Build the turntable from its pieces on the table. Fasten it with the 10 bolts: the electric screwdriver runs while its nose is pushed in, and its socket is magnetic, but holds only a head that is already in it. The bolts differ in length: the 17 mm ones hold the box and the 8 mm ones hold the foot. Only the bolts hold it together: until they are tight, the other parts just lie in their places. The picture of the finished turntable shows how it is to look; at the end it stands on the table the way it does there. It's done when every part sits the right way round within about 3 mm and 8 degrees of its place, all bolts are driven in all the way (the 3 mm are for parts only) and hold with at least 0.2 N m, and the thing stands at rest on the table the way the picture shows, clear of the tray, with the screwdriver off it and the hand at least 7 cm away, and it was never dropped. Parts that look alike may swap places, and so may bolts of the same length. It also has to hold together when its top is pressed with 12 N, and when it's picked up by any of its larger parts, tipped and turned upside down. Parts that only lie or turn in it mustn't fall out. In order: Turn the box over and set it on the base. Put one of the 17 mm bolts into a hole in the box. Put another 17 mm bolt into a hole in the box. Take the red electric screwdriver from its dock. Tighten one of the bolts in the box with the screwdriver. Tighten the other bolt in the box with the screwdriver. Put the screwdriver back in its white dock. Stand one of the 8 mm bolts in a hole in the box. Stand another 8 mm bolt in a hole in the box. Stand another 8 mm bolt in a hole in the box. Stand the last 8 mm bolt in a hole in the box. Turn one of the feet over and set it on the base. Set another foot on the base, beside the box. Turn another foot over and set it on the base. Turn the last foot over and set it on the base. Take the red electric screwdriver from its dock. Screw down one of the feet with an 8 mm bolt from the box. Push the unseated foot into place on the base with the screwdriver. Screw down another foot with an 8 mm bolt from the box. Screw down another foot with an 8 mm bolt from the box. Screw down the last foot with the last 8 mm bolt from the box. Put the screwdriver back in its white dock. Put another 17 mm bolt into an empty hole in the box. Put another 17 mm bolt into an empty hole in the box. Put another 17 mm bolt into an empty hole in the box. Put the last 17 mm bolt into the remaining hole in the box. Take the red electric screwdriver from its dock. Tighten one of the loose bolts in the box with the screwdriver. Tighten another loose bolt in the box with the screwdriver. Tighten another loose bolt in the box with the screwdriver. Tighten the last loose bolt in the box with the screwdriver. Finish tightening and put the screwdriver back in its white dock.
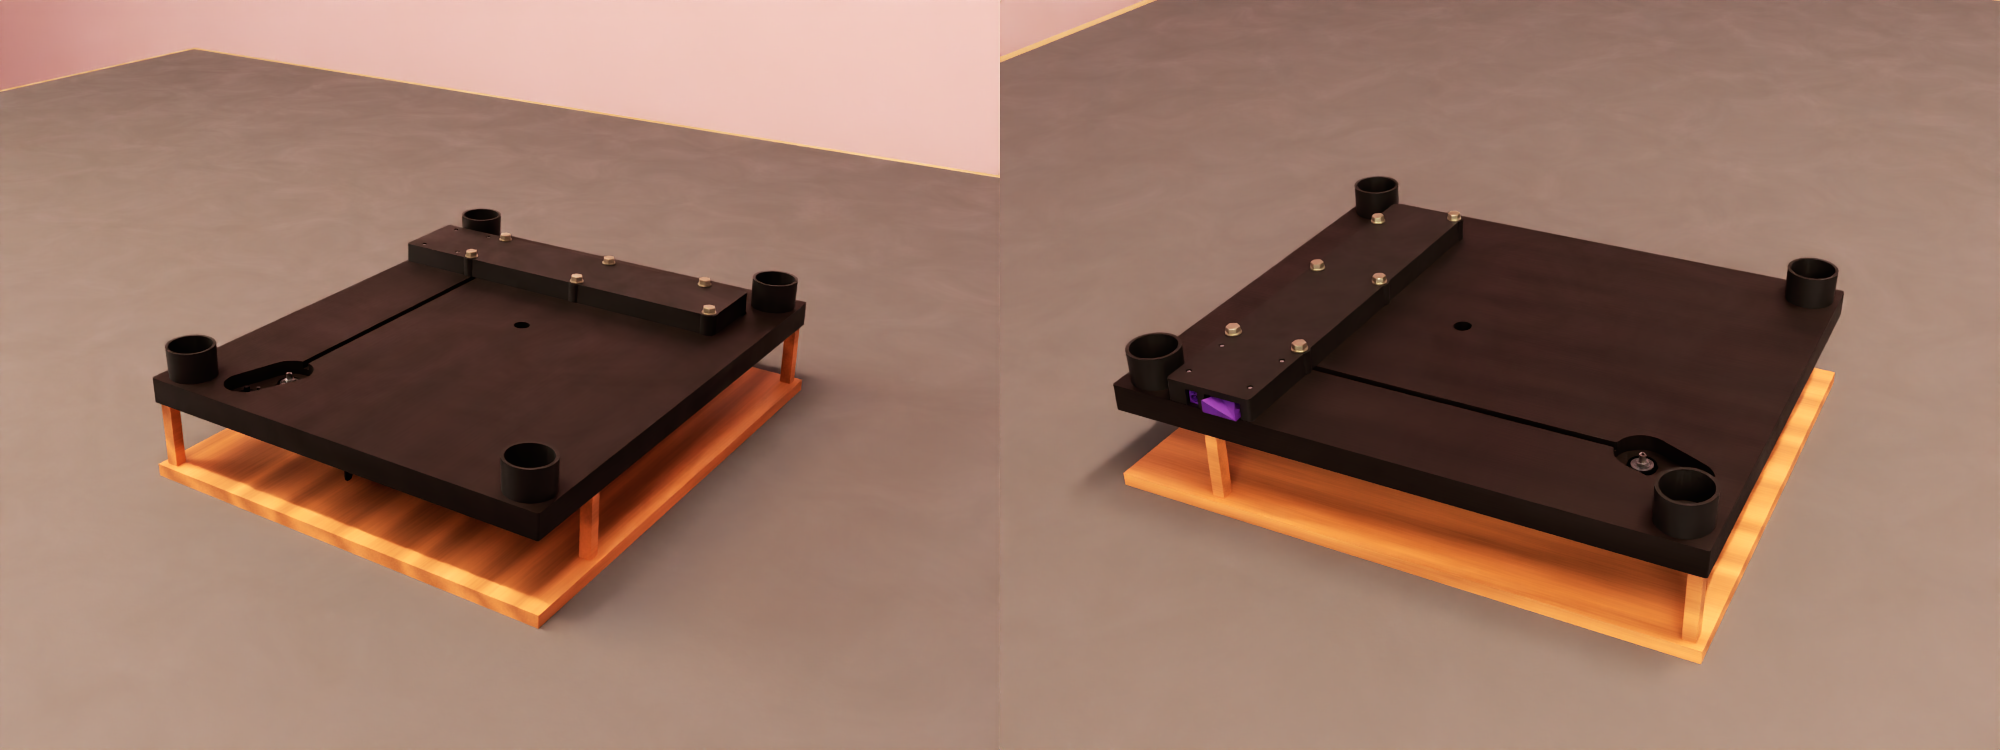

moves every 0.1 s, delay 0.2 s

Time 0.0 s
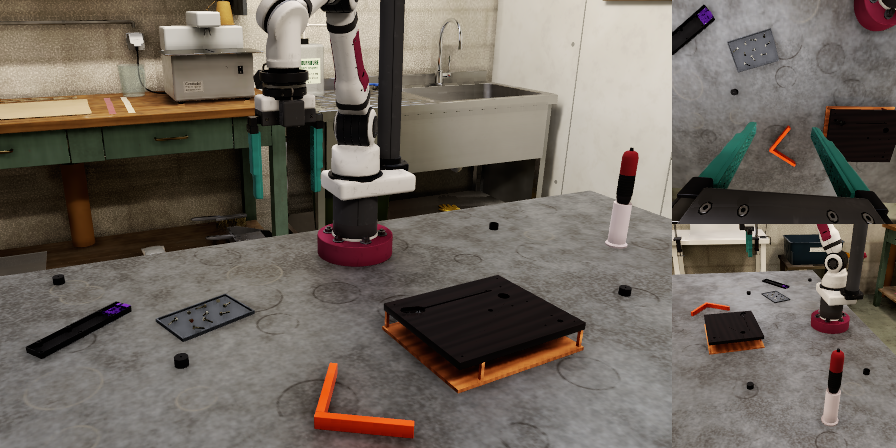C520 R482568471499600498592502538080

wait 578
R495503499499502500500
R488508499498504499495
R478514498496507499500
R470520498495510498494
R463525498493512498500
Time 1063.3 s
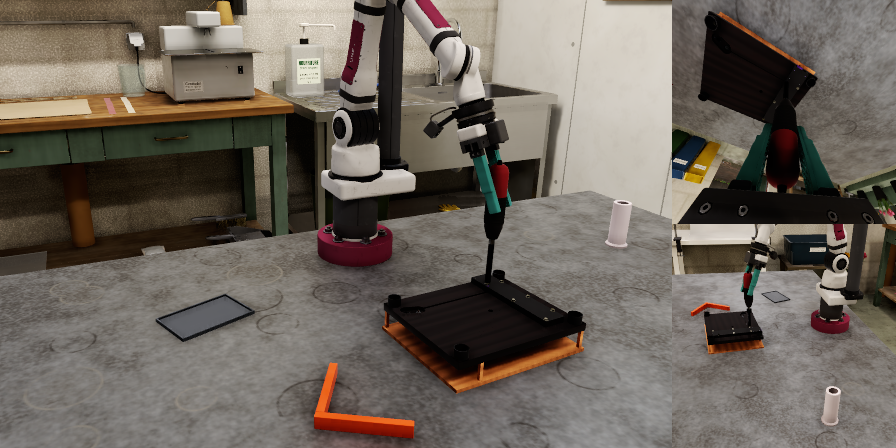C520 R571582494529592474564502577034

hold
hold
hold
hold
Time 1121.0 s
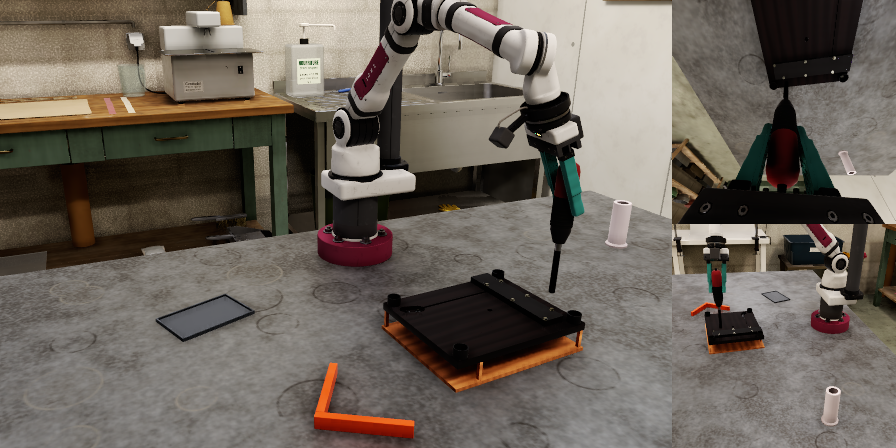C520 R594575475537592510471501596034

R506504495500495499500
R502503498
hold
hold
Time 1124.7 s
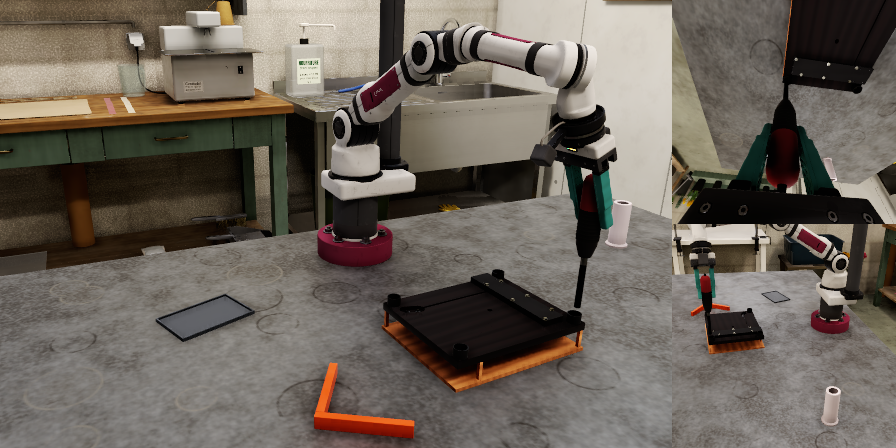C520 R600579470535592517453502588034

R499507501
hold
hold
hold
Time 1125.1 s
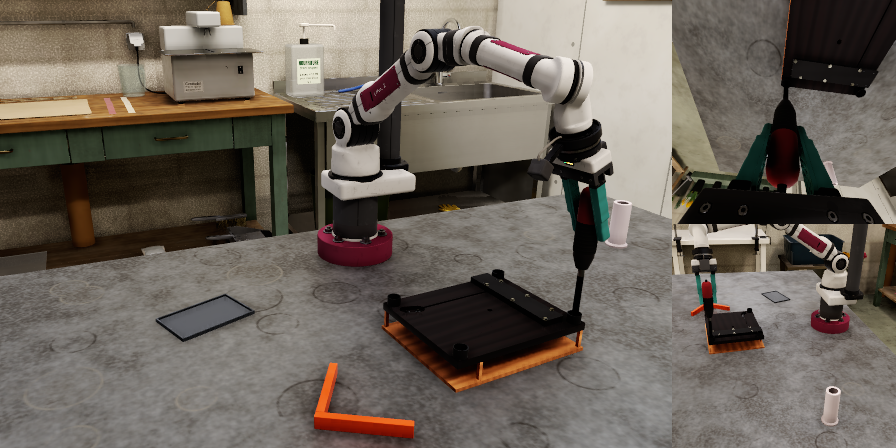C520 R600583471535592517453502588034

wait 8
R500500500
R500501500
R500501500
R500501500
R500501500
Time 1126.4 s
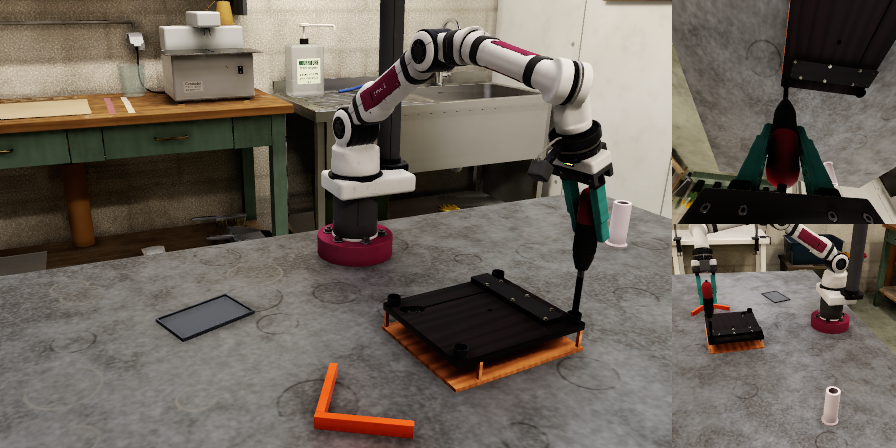C520 R600584471535592517453502588034

hold
R500502499
R500503499
hold
R500503500
R500504500
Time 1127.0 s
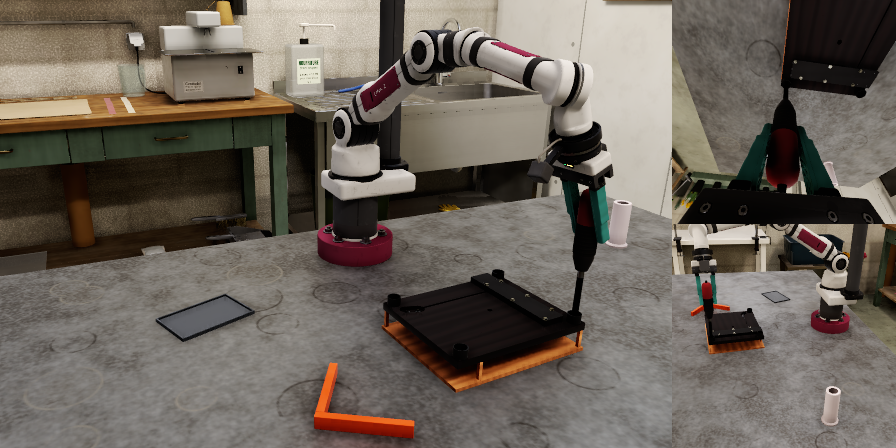C520 R600584470535592517453502588034

R500504500
hold
hold
R500502500
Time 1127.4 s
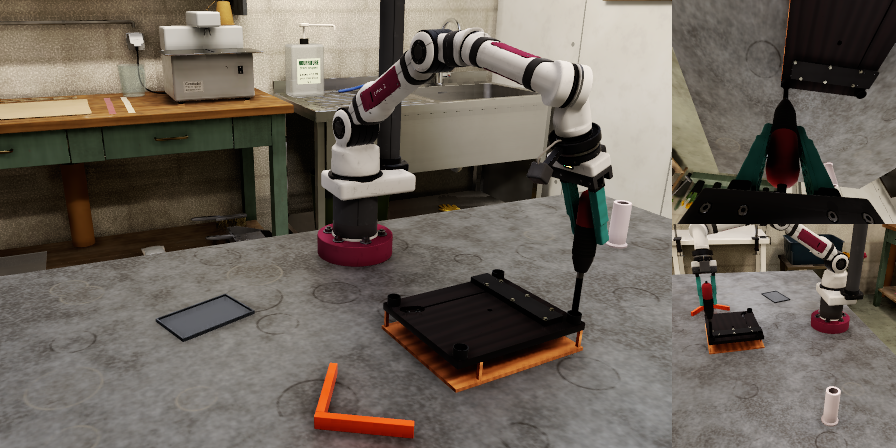C520 R600585470535592517453502588034

hold
hold
R501503500
hold
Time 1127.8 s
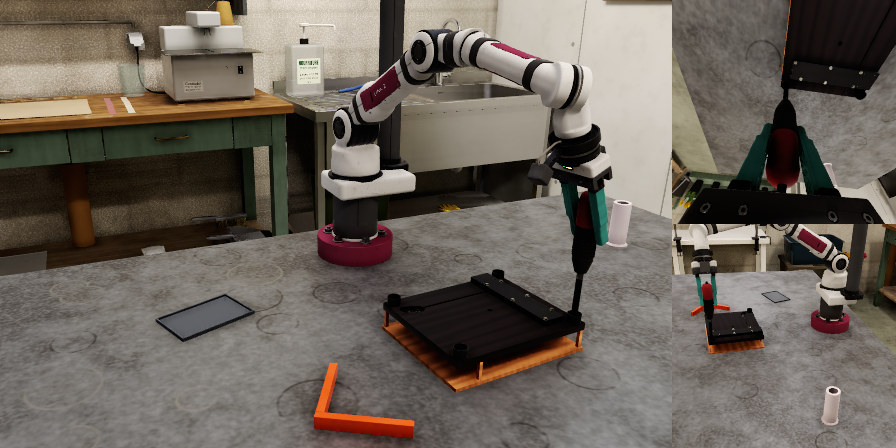C520 R600585471535592517452502588034

hold
hold
R500503500
hold
hold
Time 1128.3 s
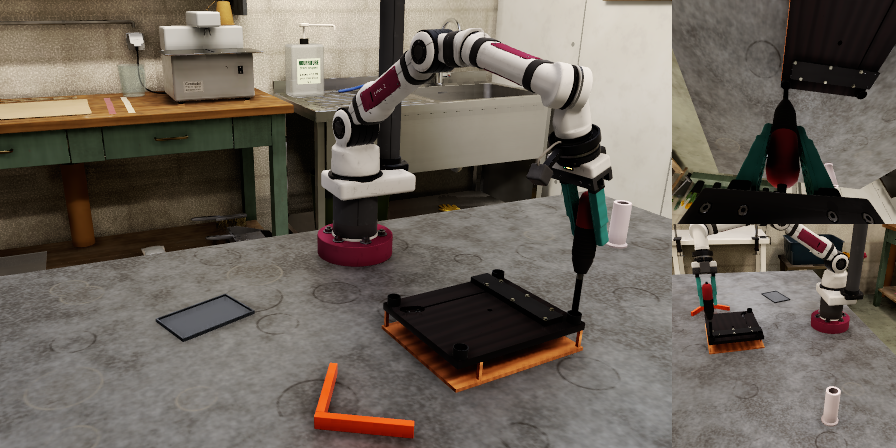C520 R600585471535592517453502588034

hold
hold
hold
R500503500
